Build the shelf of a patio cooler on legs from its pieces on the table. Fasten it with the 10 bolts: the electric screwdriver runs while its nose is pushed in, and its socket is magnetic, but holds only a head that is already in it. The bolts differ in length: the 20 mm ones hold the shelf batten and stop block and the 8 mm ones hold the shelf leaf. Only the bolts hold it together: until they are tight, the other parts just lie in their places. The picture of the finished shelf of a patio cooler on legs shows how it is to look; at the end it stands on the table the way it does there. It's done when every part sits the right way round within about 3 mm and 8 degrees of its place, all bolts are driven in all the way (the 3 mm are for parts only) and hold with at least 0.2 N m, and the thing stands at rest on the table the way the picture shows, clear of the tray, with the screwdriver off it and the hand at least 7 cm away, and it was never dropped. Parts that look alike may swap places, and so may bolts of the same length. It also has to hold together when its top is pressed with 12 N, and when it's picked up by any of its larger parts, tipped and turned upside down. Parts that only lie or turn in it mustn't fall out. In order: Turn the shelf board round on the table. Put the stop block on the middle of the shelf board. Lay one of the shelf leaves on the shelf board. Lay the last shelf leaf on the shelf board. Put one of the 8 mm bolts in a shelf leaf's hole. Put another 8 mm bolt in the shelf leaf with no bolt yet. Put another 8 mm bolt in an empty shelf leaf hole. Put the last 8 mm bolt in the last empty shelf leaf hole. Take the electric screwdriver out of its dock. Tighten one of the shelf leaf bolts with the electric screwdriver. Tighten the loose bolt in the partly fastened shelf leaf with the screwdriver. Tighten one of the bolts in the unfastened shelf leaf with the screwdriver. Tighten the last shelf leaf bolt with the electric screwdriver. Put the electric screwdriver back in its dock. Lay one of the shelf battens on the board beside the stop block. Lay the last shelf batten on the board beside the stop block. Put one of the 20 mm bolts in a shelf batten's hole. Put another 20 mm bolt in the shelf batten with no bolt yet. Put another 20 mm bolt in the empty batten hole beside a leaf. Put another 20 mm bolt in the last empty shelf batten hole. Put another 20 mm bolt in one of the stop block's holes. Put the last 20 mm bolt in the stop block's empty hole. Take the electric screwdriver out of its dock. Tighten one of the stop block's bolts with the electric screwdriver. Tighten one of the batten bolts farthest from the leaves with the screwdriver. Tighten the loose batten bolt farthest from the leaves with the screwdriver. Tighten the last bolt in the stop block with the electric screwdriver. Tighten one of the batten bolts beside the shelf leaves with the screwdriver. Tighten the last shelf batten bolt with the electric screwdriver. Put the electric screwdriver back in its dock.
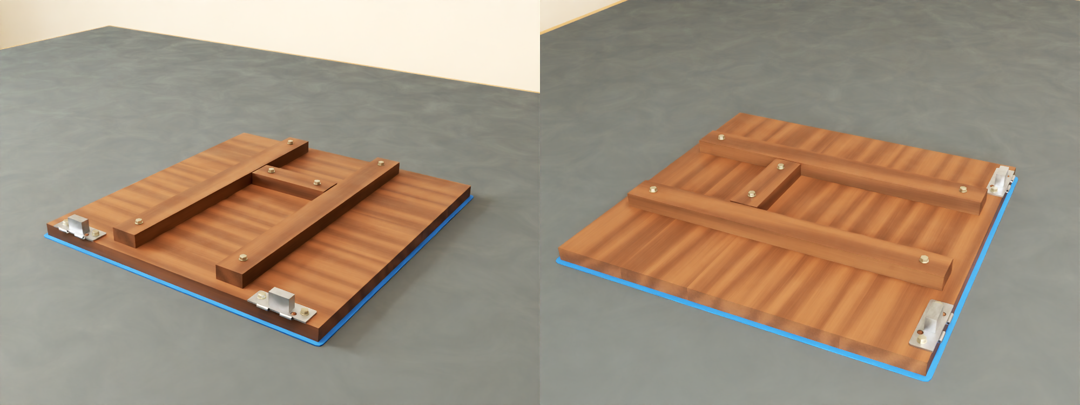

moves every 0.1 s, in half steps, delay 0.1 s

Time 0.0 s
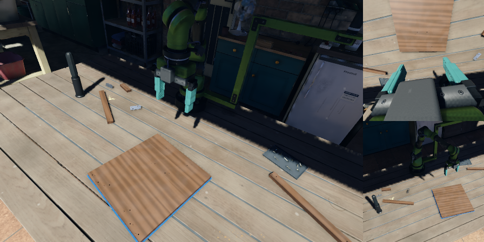C539 R501583374501600500417500556094e517520450

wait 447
R500498500
R500496498
R498496490498498500500
R496500478496494503500
R493508463495490503500
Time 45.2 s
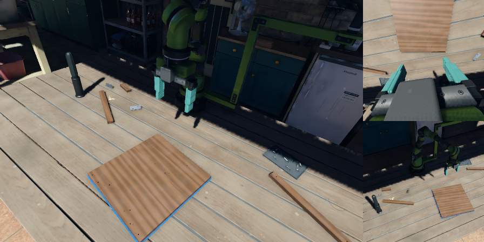C539 R501582374500600500417500556094e517520450

R488518447495488503500
R483524434493486505500
R481526422491484506500
R482526418491484504500
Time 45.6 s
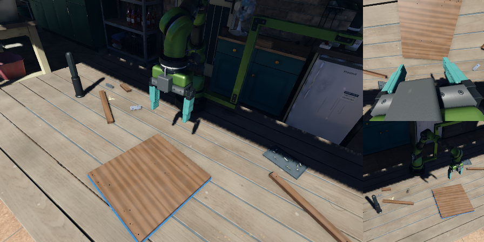C539 R498585365498600496413500549094e515524442

R480526420491484504500
R481530422489484504500
R483534422489484504500
R483538422491484504500
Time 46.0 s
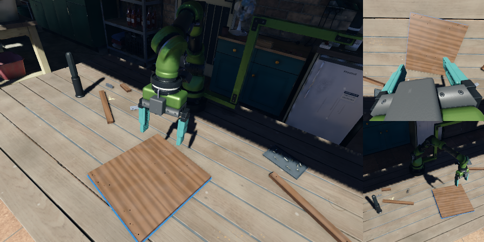C539 R494590347495599489408500538094e512533428

R481542424491484504500
R482548428488484502500
R484554430488484502500
R486558431488484502500
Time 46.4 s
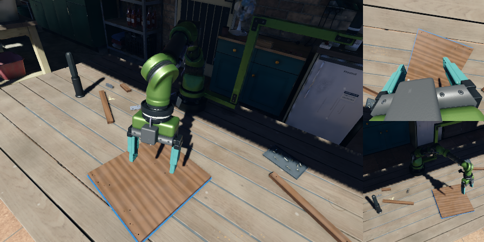C539 R490599331495598482404500527094e508545416

R488564437488484502500
R487570445488484502500
R488576451490484500500
R488578462490484500500
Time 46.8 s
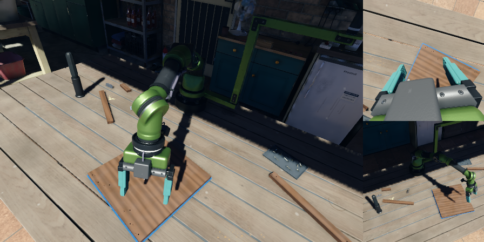C539 R487615316496596473401499513094e505560407

R490580471488486500500
R494576479490488500500
R495566487492490502500
R496550493494492501500
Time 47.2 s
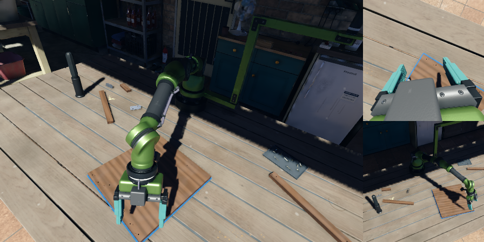C539 R485632309499594466400500503094e502569404

R499532496
R499516496498498500500
hold
R500500500
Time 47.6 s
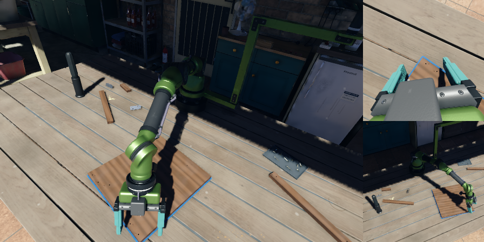C539 R484640308500593463400499499094e501572404

hold
hold
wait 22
R500502500
R500506500
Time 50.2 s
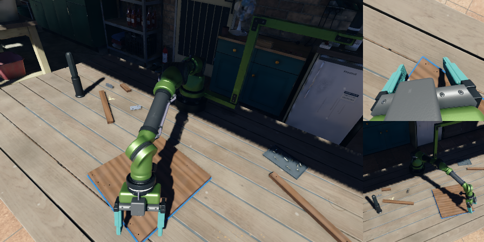C539 R484640308500593463400499499094e501572404

R500512502
R500520502
R500524502
R498520502
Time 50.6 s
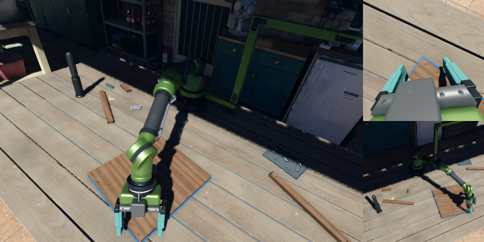C539 R484642308500593463400499499094e500573404

R499514504
R502508510
R500502512
R496502511500500498500
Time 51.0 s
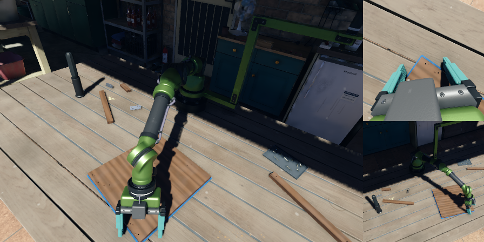C539 R485646309500593463400499499094e500572404

R491504508
R485506505500502500500
R475510507502506502500
R461510508503512504500
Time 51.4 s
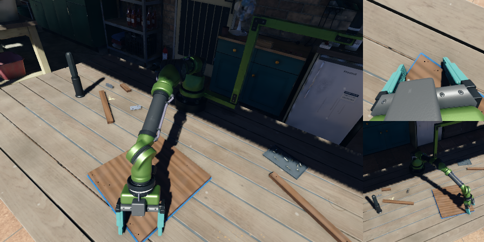C539 R484646310501593462400501499094e499570405

R447510510501518506500
R438510514499522506500
R432512519501526506500
R431512522501526506500
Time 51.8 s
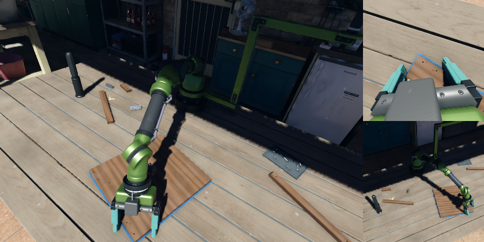C539 R479646310498592461401503512094e498570405

R430512526504526507500
R430514530507526507500
R438514535509524504500
R442514538509524504500
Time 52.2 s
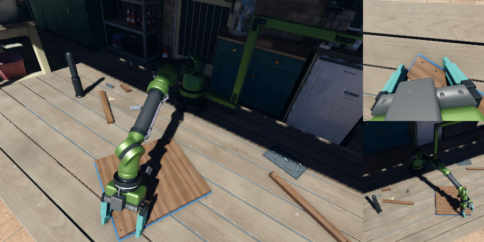C539 R470646312490592462406503533094e497570406

R445516541509524504500
R456516543511520504500
R459518549513518504500
R465518552515516501500
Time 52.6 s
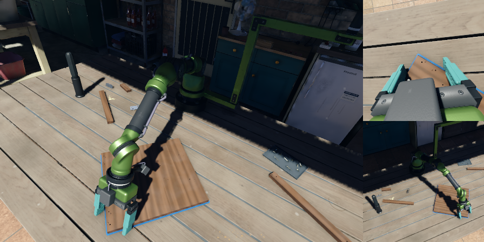C539 R462646316484592465414504550094e497569406

R470520553516516499500
R470520553516514499500
R470520553516514499500
R470518555518514498500
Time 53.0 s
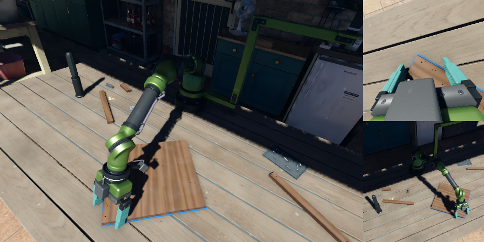C539 R458646321481594470422504563094e497567407

R474516554518514497500
R478516553518512497500
R479516551517512495500
R481516551517512495500
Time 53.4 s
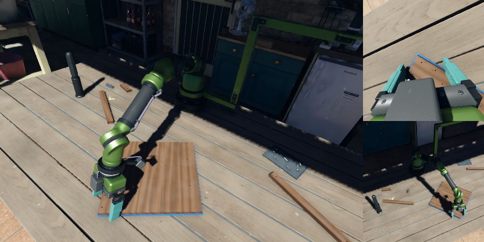C539 R454646328482596478432504573094e496566408

R483514550517512495500
R485514550517512493500
R485514550515512493500
R487514549515512493500
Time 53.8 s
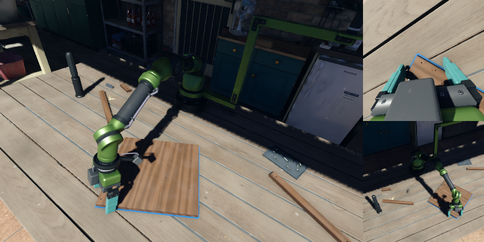C539 R452646334485598485442503581094e494566408

R489514549515512493500
R492512551513512493500
R494512550511512494500
R495510548511512496500
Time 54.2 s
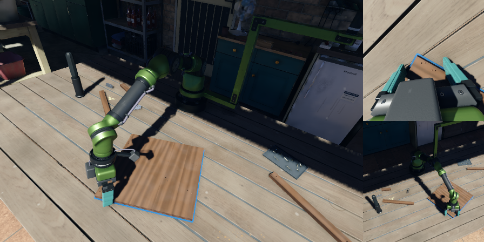C539 R450647341489599491452503588094e492564410

R495510548509512496500
R497510547507512496500
R499510547508510498500
R501510547508510498500
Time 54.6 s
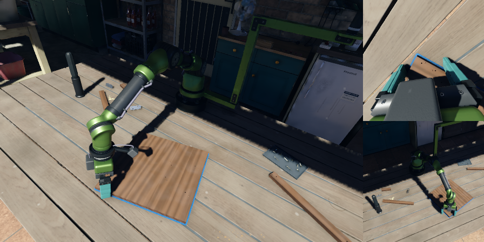C539 R448647347490599493464503593094e492560412

R503512546508510498500
R503512546508510498500
R505512548507510496500
R509510547507510496500
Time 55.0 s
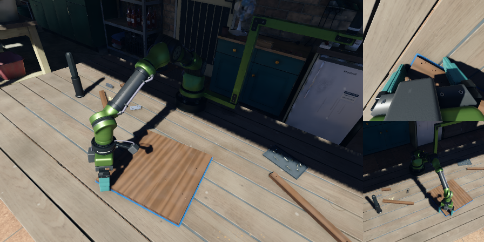C539 R447647353489599494474503596094e493555414

R511510545509510496500
R512510542509510496500
R511510545507510496500
R515510546507510496500
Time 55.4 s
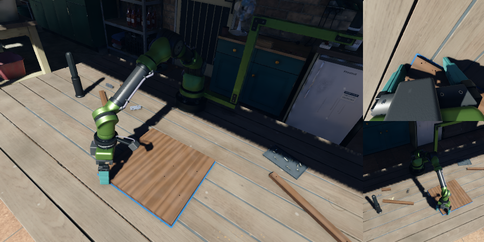C539 R447647360488599496487502599094e494551416

R513510546507512496500
R509510547507514496500
R510510549507514495500
R510510551507516495500
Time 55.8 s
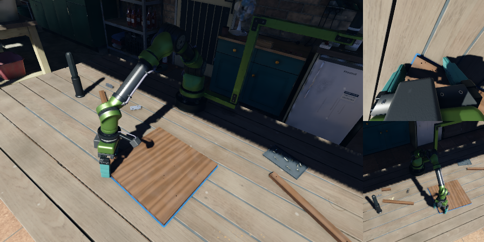C539 R447647367488599497500503600094e496548419

R512510553507518496500
R516510552507520496500
R518510549505520497500
R520510549505520497500
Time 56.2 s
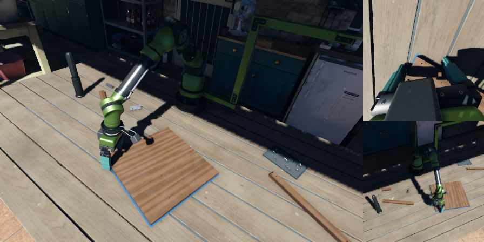C539 R447647374488599499514503599094e498544421

R524510548507520495500
R526508548507520495500
R530506547505520495500
R531506545505520495500
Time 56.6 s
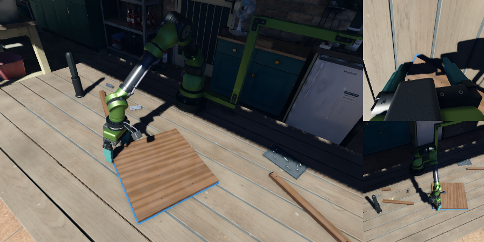C539 R449647382489599501532503595094e500540423

R534508540505520495500
R536508538505520495500
R538508539505520495500
R540508539505520495500
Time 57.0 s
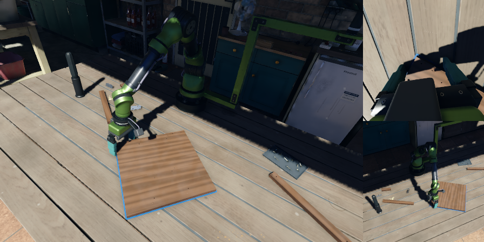C539 R453647391489599503551503586094e504537425

R542506537505520493500
R543506534505518493500
R540506529505514493500
R534506520503508495500
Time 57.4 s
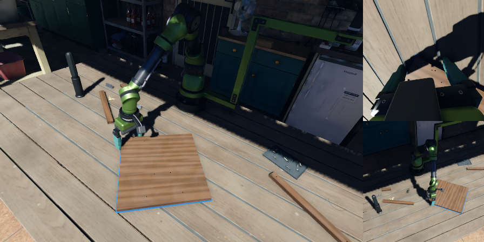C539 R458647397490599505566502575094e508534427

R529506513503504495500
hold
hold
R518504500503494493500
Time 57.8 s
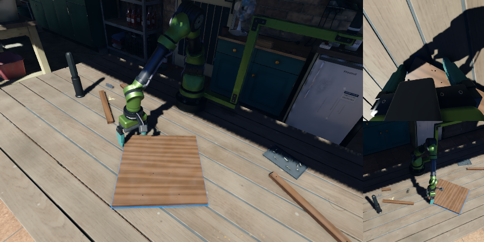C539 R460647400490599506572503570094e509533428

R518504500
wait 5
R512504500
R505500497
R497492496
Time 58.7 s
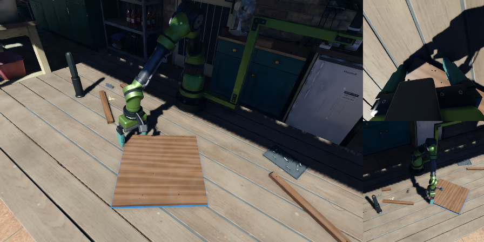C539 R461647400491599507572501570094e509533428

R489480494
R487460494
R493448497
R498454500
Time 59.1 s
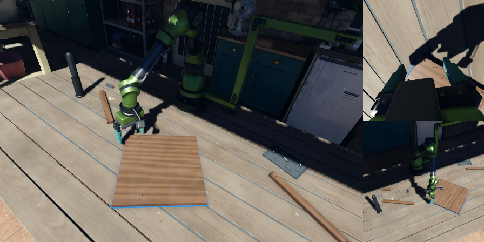C539 R459642400493599507570500571094e509532430

R500468500
R500484500
R500496500
hold
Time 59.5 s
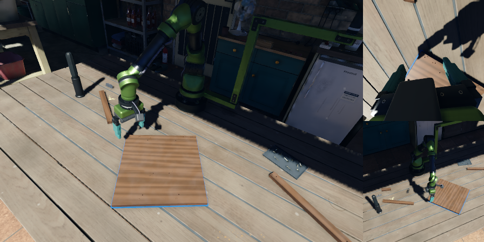C539 R459635400493599507570500572094e510529434

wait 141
R500498500
R500494500
R498486502500498498500
R491476508497494496500
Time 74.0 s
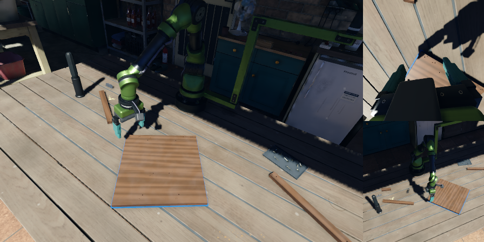C539 R459634400493599507570500571094e511529434

R483470518495488495500
R472470532492480491500
R460474545491476487500
R454482554491474485500
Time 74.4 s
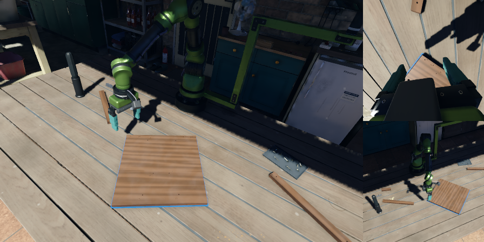C539 R454628405498600502561500579094e508526440

R451490561491470485500
R452494567491468484500
R453494570493468483500
R455496572493470483500
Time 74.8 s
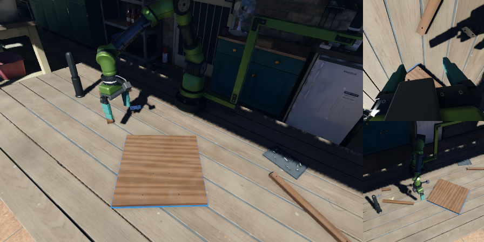C539 R443625419510599496542500591094e499526446

R460498575495470483500
R464500576497470482500
R468502576497470482500
R472502575497470482500
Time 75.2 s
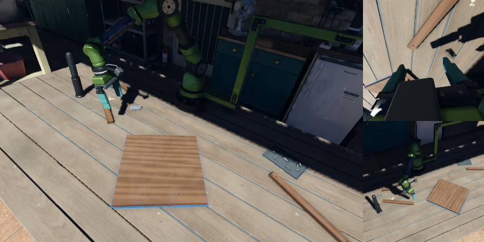C539 R435625435524597495520500598094e488529450

R474502576498470482500
R477502578500470482500
R481504579501470484500
R485504580501470484500
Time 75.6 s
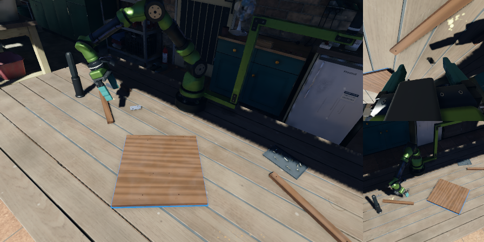C539 R429625452537593501497500600094e478534454

R490504582502470481500
R492506583504470481500
R494508585505470483500
R498508584505470483500
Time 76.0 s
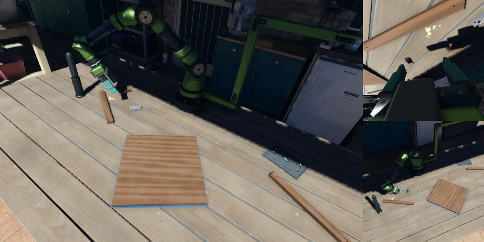C539 R427627470548587512475500597094e469540459

R502510581507468484500
R506516580509468484500
R509520578509470484500
R510524571509472484500
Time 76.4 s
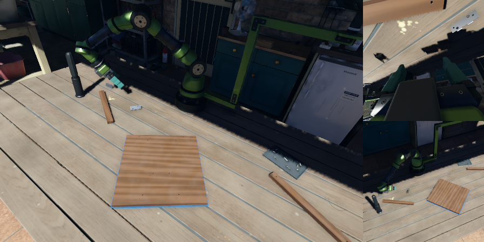C539 R428630488554579529453500588094e464544462

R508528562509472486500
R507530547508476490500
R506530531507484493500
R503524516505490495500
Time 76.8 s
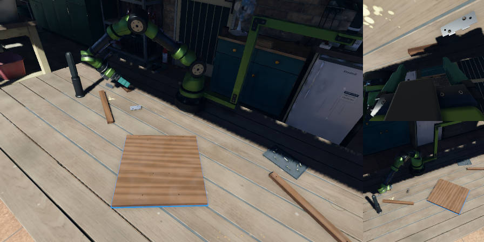C539 R430636501554572543437500578094e461548463

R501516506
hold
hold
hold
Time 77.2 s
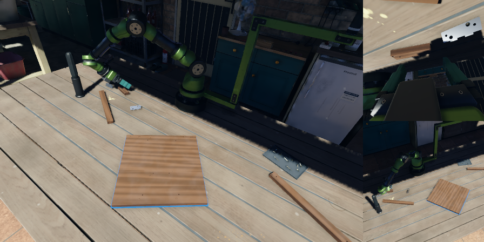C539 R430639502554570546435500576094e460550462

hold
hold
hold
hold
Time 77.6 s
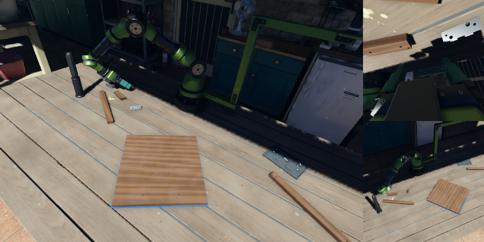C539 R430639502554570546435500576094e460550462

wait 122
R500498500
R500490498
R498482492
R495478483
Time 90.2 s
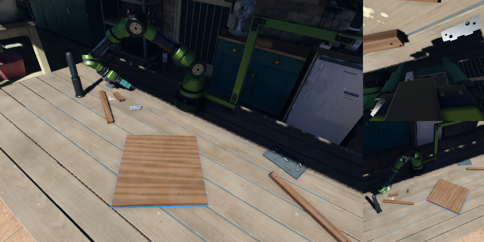C539 R430638502554570546435500576094e460550462

R491476467
R490480447500502500500
R491492433500504500500
R491504424
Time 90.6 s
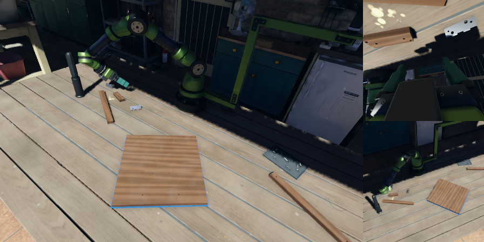C539 R429633496554571546435500576094e462549459

R494514430500502500500
R497522445500502500500
R499526464500502500500
R500520480
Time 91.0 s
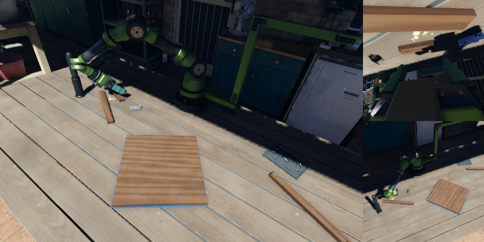C539 R427636480555570545437500577094e461552453

R500512492
hold
hold
hold
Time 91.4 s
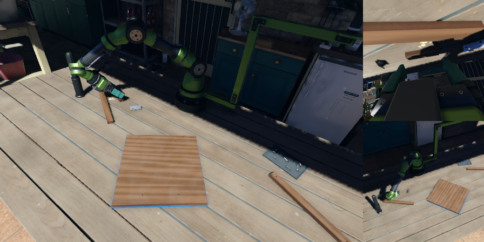C539 R427638477555570545437500578094e460554452

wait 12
R500502500
R500508500
R498514500
R498518500
